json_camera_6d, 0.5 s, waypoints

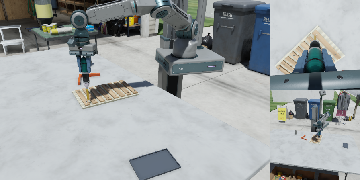R -230 -93 1014, 0 90 44, -99 -7 15, 30. Base. Camera 556, 0 -90 -44
{"arm": {"position": [-0.230, -0.093, 1.014], "rotation": [-0.165, 0.435, -0.885, -0.986, -0.070, 0.149], "gripper": 0.030}, "base": [0.000, 0.000, 0.000]}

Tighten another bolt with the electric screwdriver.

{"arm": {"position": [-0.236, -0.091, 1.012], "rotation": [-0.164, 0.442, -0.882, -0.986, -0.071, 0.148], "gripper": 0.000}, "base": [0.000, 0.000, 0.000]}
